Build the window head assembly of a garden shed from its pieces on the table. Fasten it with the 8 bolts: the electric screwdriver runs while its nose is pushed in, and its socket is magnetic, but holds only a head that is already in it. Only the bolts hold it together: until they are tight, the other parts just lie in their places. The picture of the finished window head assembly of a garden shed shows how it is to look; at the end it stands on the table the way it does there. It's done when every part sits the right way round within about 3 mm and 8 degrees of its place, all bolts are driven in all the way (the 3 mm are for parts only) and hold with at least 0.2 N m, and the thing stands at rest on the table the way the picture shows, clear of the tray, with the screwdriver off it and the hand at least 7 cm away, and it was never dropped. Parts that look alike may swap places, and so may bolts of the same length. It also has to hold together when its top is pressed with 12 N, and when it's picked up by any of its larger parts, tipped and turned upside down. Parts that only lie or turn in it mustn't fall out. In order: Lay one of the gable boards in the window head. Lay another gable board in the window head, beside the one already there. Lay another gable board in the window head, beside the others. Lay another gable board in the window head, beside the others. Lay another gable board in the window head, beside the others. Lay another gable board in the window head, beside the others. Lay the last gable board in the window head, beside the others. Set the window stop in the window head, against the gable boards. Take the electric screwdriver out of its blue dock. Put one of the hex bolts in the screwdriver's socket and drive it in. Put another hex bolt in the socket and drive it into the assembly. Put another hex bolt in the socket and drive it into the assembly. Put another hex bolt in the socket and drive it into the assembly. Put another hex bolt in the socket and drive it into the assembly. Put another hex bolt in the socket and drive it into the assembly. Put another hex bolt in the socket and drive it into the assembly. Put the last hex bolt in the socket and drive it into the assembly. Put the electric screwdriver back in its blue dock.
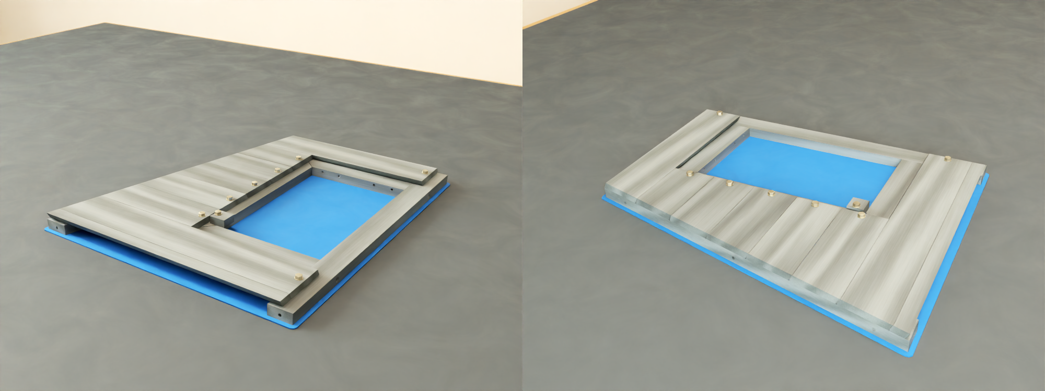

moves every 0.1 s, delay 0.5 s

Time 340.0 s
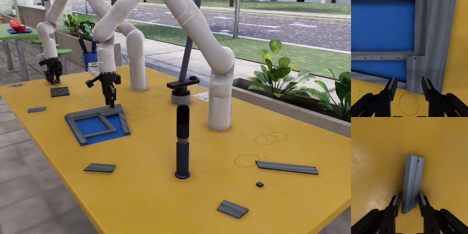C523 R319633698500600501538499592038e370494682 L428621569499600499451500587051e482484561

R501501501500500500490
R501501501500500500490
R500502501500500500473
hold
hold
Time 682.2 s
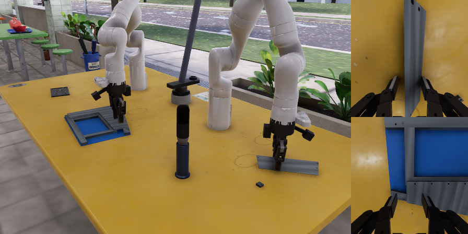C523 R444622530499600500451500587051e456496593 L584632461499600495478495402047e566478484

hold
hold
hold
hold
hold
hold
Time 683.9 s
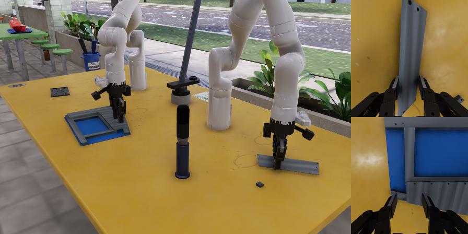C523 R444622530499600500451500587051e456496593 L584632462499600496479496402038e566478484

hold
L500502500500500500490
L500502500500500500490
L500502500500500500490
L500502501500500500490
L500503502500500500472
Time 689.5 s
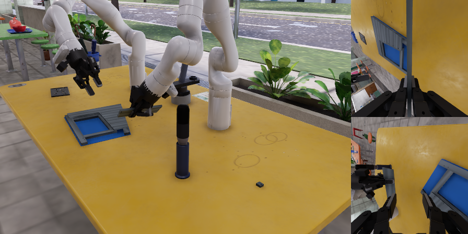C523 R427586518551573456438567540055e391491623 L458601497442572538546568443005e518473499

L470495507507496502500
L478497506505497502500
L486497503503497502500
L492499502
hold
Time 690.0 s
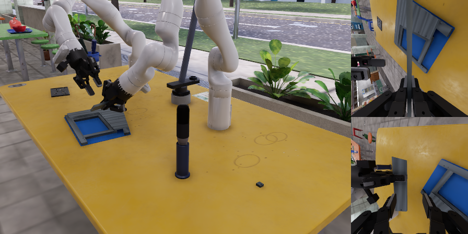C523 R427586518551574456438567540055e391491623 L434596503433561543548579463005e509477497

L499500500
hold
hold
hold
hold
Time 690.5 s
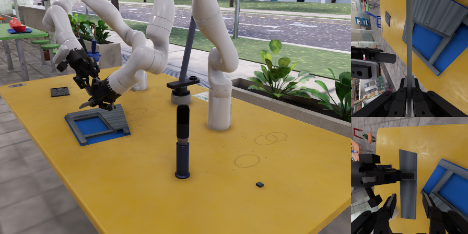C523 R427586518551573456438567540054e391491623 L427595506431557544548582469005e506479496

hold
hold
hold
hold
hold
hold
hold
L500500500501500500500
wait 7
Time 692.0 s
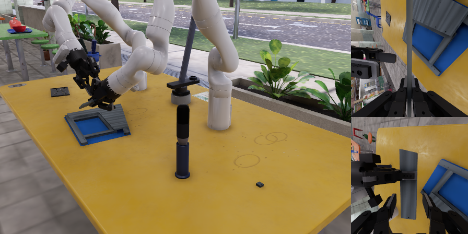C523 R427586518551573456438567540055e391491623 L427595505431557544548582470005e506479496

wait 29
R502503498
R505506496
R509511494500499500500
R511513492500499501500
R509512493
R505506496
R501503497
R503503499
R502502499
R501501499
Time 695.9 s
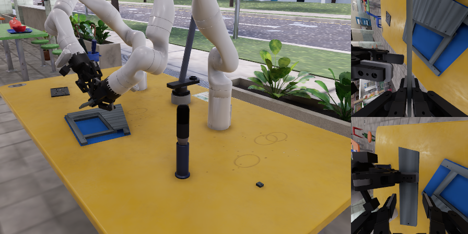C523 R431591515552574457437567539054e392494618 L427595505431557544548582470005e506479496

R501501499
R501502499
R500501500500500500496
hold
R500500500
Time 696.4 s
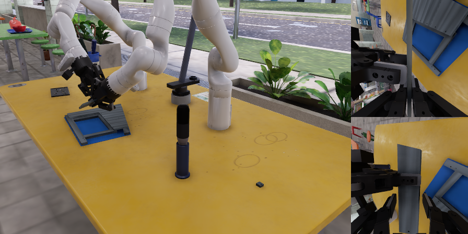C523 R432593514551574456437567539055e392495617 L427595505431557544548582470005e506479496

hold
R500500500500500500496
hold
R500500500500500500488
hold
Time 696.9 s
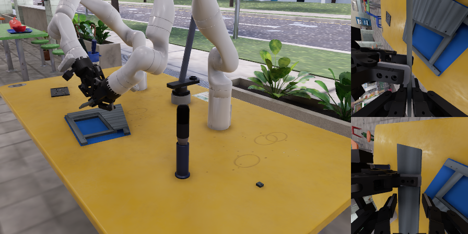C523 R433593514551574456437567539051e392495617 L427595505431557544548582470005e506479496

hold
hold
hold
hold
hold
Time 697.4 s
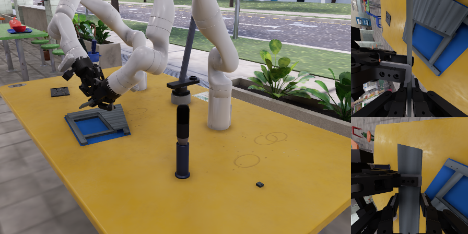C523 R433593514551574456437567539043e392495617 L427595505430557544548582470005e506479496

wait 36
L500500500500501499514
L500500500500500500504
L500500500500500500500
hold
L500500500
hold
hold
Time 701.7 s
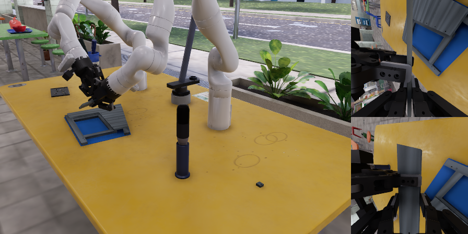C523 R433593514551574456437567539043e392495617 L426595505430557544548582469021e506479496

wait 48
L500500500500500500510
hold
hold
hold
hold
hold
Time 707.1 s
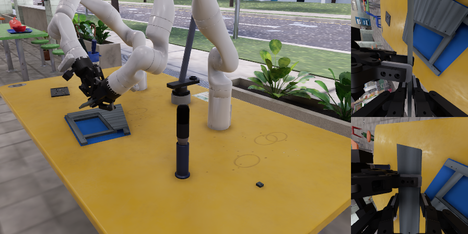C523 R433593514551574456437567539043e392495617 L427595505431557544548582469010e506479496

hold
L503498498
L507495495
L515490491
L522486488499501500500
L532484485496503500500
L541486485494505500505
R500501500500498502500 L547492489490507500500
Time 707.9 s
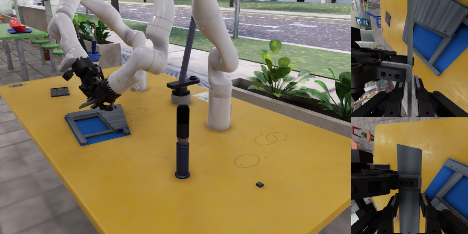C523 R433593514551574456437567539043e392495617 L428595505431557544548582469020e507478496

R500502500499496504500 L551500494487509500510
R501503500497491507500 L551506498485511500500
R500506500495487510500 L552510499484512499500
R501509500494482513500 L551511501484514499500
R500511501494478516500 L552511502484514498500
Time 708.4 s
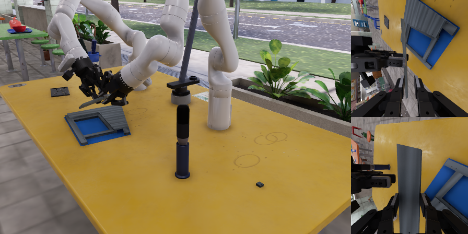C523 R433593514551574456437567539043e392495617 L444588498432560543546580461023e519472500

R500511500494475517500 L552511502484514498500
R501511500494473517500 L551512501484515498500
R500512501494472517500 L551513500485516497500
R500512501494472516500 L551512498486516497500
R501512500495472515500 L551512495486517497500
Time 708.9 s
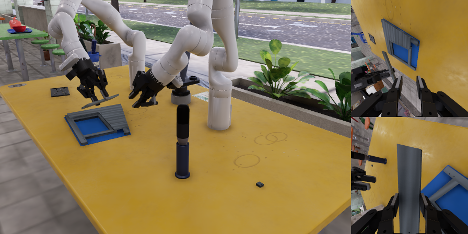C523 R433597514547580462419556516043e395496613 L471591497441571537535564432030e530466507

R501511500496471514500 L550512490486518496500
R501511501497471513500 L549512485486518496500
R500512501498470513500 L547512479486519496500
R500511500499470512500 L544512474487519495500
R501511500499470511500 L541512470487519495500
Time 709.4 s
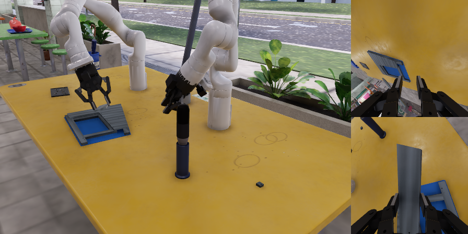C523 R433603514537589474410528466043e399500605 L498597496452582530514541410030e538464512

R500511500500469510500 L537512465488519495500
R501512501501468509500 L535512462489519494500
R501512501501469508500 L533512460490518494500e505507481
R500511501502470507500 L531511460490518495500
R500511500503470506500e511522482 L530511460491517495500
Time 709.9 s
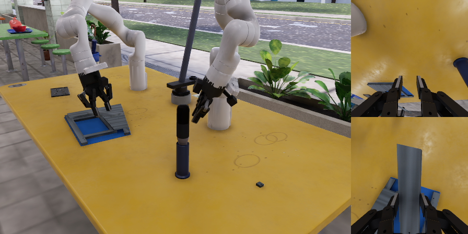C523 R433609514526596488438507421043e405507597 L523603486466591522484517403030e542464509

R501511500503471506500 L528511461492517494500
R501511501504471505500 L528511461493517494500
R501510501505472504500 L530510460493517493500
R500512500505474503500 L531511461493517493500
R500517500504479502500 L529511462493517493500
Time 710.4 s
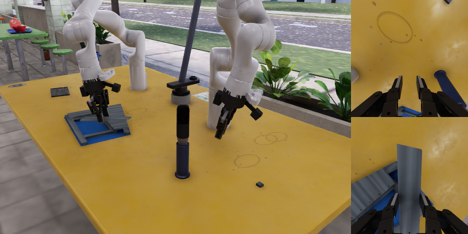C523 R433615515514599502492503400043e410517587 L541609466480597512453501412030e545468498

R500519501503486502500 L525513468495515494500
R500517501 L517517477496511496500
R501512499500498501500 L511520487498506497500
R500506500 L505518493498503498500
R500501500 L501513498
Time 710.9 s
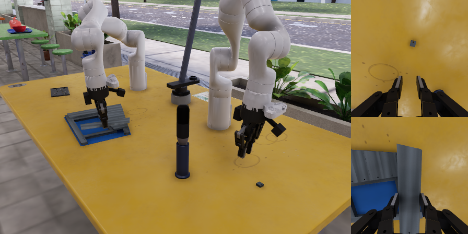C523 R433621515503599513541511410043e418528579 L557615445494600504427498431030e547475487

hold
hold
hold
hold
hold
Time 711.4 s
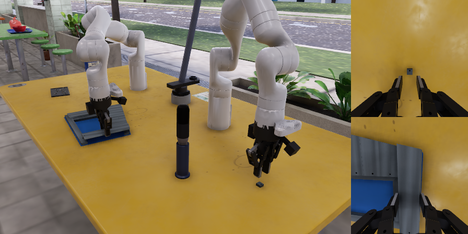C523 R433627515500599516549514414043e420531578 L564624435500600500418500443030e549480478

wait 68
R499502501
R499504501499501499500
R499504501
R499502501
hold
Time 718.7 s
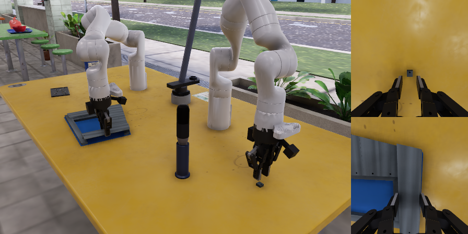C523 R433627515500599516549513414043e420531578 L563625436500600499418500443030e549480478

R499502500
R499502500
hold
R500502500
hold
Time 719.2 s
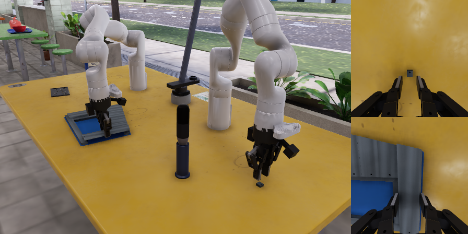C523 R433629516501599515549512414043e418530578 L563625436500600499418500443030e549480478

R500502500
hold
R500501501
R500501501499500500514
R500501501500500500504
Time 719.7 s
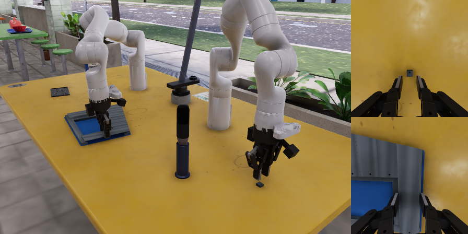C523 R432630515501599515549512413043e418531578 L563625436500600499418500443030e548480478

R500501501500500500508
hold
hold
hold
hold
R500500500499500500500
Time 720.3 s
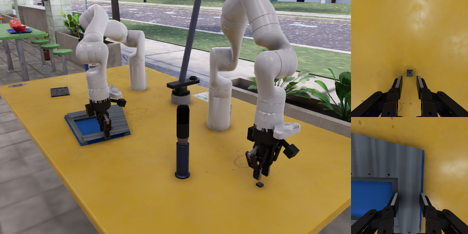C523 R432630516501599514549512413058e417530578 L563625436500600499418500443030e548480478

R501498500498500500500
R500496499496500500500e491490507
R500495499495500500500
R500495499493500500500
R501493499491500500500
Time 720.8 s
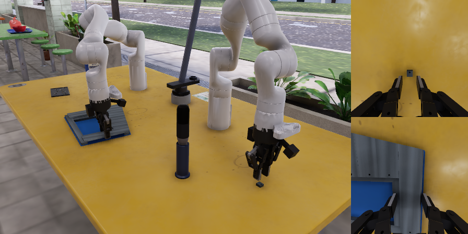C523 R432630516501599514549511413051e417530579 L563625436500600499418500443030e548480478

R503495495493500500500
R506499491496500500500
R506503492
R503506496
R499505499
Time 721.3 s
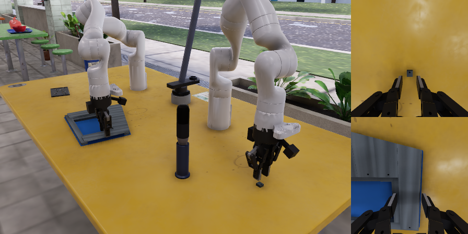C523 R433628515501600503549502413051e412521584 L563625436500600499418500443030e549480478

hold
R500497500
R500492501
R500486501
R499483501
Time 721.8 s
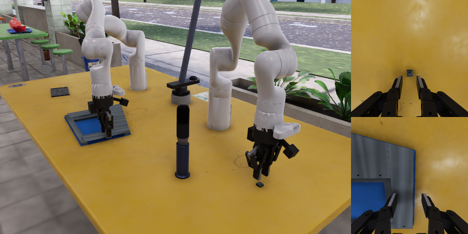C523 R434629512501600499548499413051e413522584 L563625436500600499418500443030e548480478

R499486501
R499491501
R499495501
hold
hold
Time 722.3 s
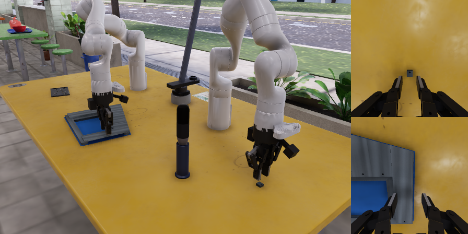C523 R434624513501600499549499413051e413519585 L563625436500600499418500443030e549480478

R501500500
hold
hold
hold
hold
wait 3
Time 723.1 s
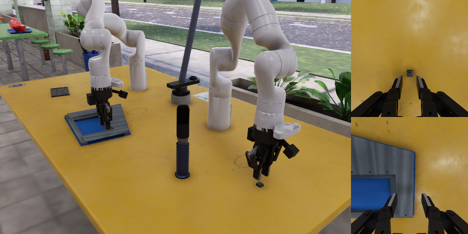C523 R434621513501600499549499413051e413517586 L563625436500600499418500443030e548480478

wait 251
L501503498
L503506495
L504510494
L504512494
L503512496
L502508498
L500504498
L500504500
L500503500
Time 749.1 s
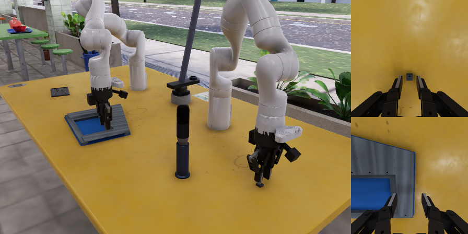C523 R434621513501600499549499413051e413517586 L565628433500600499418500443030e550483475

L500502500
L500501500
L500501500500501500493
hold
hold
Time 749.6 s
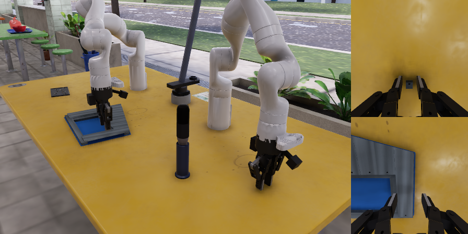C523 R434621513501600499549499413051e413517586 L565631433500600500418500443030e550485472

L500500500500500500504
L500500500500500500496
hold
L500500500500500500493
hold
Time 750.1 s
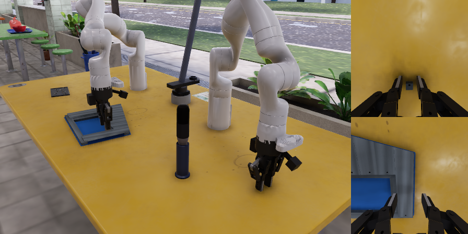C523 R434621513501600499549499413051e413517586 L565632433500600499418500443023e551485472

L500500500500500500493
hold
hold
hold
hold
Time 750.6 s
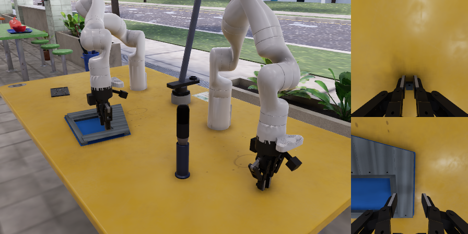C523 R434621513501600499549499413051e413517586 L565632433500600499418500443016e551485472

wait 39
R500498500500500500493 L500498500
R499491500 L500490501
R498481501498502499486 L499481501501499500500
R495468503496506496500 L494471504502499501500
R491461507493511493493 L487463508503499502500
R486455510490518490500 L482457511504498503500
R484454514489522486500 L478456515506498504500
R482452515488523483500 L477456516506498504500
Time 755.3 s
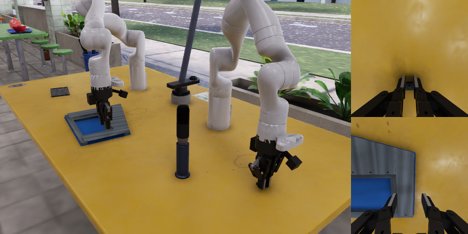C523 R434619513501600499548499412037e413515587 L565629433500600499418500443015e550483475

R482452516489523482500 L476456515506498504500
R482451516490523480500 L476455516507497504500
R482453516491523477500e466486560 L476455516507497504500
R479458516492522475500 L475456516507498504500
R480465516493521473500 L473457517507498505500
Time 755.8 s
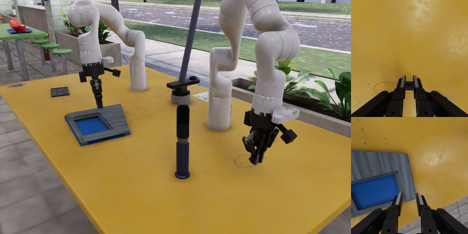C523 R428597518515597480519478404030e398495611 L557608439495600506419499441015e545473490

R479474517494521471500 L470459519507497505500
R479483518495520470500 L468463522508497505500
R478492518495518469500 L464468524510497505500
R479499517496517468500 L460473525511496506500
R478509518496516467500 L457480527511496506500
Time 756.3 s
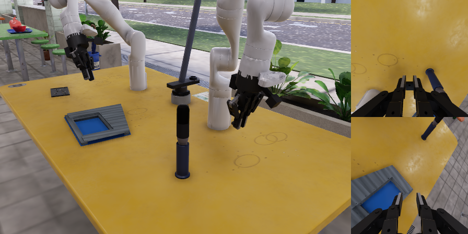C523 R418573527536581454468464412030e383488642 L544584447488598516422500437015e543466503

R479514518496514466500 L456486528511496507500
R479521519497511466500 L455491529512496507500
R480522518498509466500 L454495530512496507500
R482522517499506468500 L453498530512496507500
R484520515499504472500 L454499529512496506500
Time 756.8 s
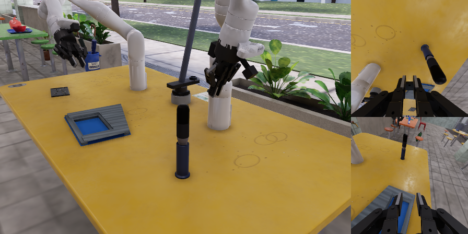C523 R407567536552552432426488434030e360506668 L525566460478593529426504433015e541464510

R487516512499502478500 L454499529512496506500
R490512509500501483500 L454499529512496506500e495503492
R493508505500500489500 L455499529512496506500
R497505503500500493500 L455499529513497506500
R498502501 L455499529512497506500
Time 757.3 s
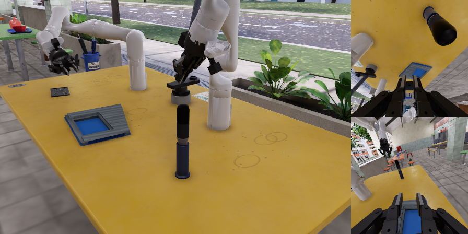C523 R397578546559515421421533447030e344549686 L501563475465582546430510429015e538464509

L455499529512496506500
R500500500 L455499529512496506500
L456500530513497505500
L455502529513497505500
L455504529513497505500
